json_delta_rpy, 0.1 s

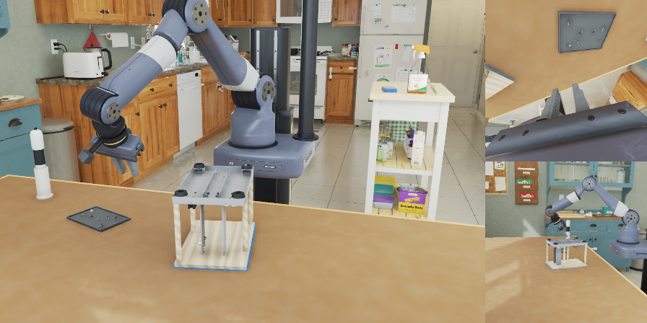R 471 -211 147, -55 -11 -82, 0 -99 13, 27. Base. Camera 1422 394 484, -92 -29 -28, -30 95 0

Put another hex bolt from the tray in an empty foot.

{"arm": {"position": {"x": 9.9, "y": -13.0, "z": -15.3}, "rotation": {"roll": 1.0, "pitch": -2.9, "yaw": -5.3}}}
